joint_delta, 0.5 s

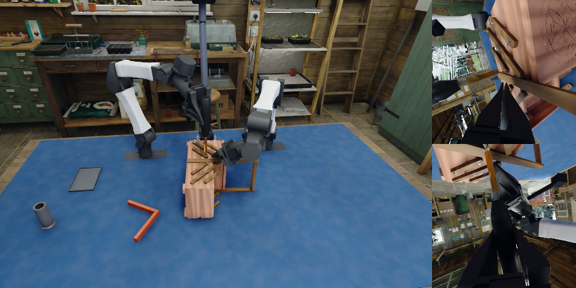R joints 55 -22 108 25 113 8, 320 -40 308, 82 48 -32, -50 86 0, 35. L joints 27 29 73 63 29 -2, 348 -13 183, -28 -84 -47, 46 31 -83, 4. Camera 1113 -134 744, -82 14 -55, 15 99 2

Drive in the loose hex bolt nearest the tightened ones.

R502500513488502501490 L500499523480500500501
